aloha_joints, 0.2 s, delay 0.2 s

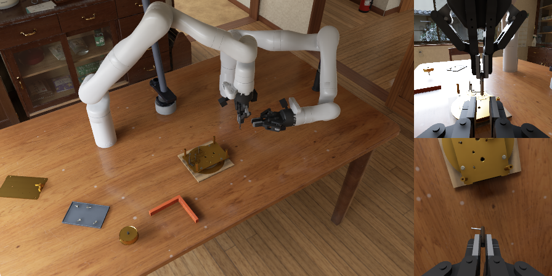R joints 51 43 0 65 0 73 -155, 423 127 190, -1 0 -100, -97 24 0, 5. L joints -44 81 -47 87 -24 80 133, 447 200 151, -34 -94 0, -94 34 -2, 15. Camera 1343 -610 1194, -61 39 -69, 53 85 0
[-0.767, 1.418, -0.825, 1.511, -0.415, 1.393, 2.326, 0.18, 0.897, 0.748, -0.001, 1.130, 0.000, 1.271, -2.709, 0.06]

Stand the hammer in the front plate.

[-0.834, 1.163, -0.706, 1.536, -0.397, 1.484, 2.079, 0.46, 0.813, 0.708, -0.120, 1.238, 0.092, 1.201, -2.320, 0.00]
